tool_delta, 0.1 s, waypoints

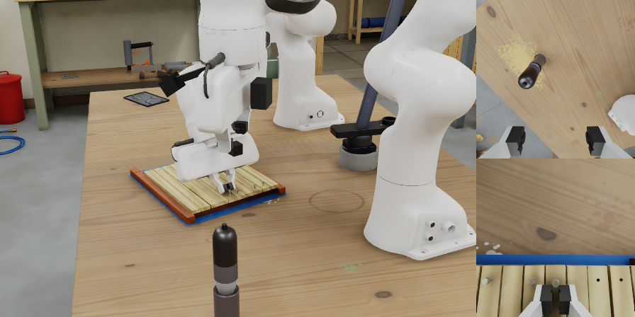R -36 578 1173, 30 83 -47, -84 0 -55, 6. L -11 296 771, 0 100 0, 31 0 95, 60. Camera 625, -1 40 92, 100 2 0

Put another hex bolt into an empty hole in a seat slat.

R500500500500500501505 L500500500
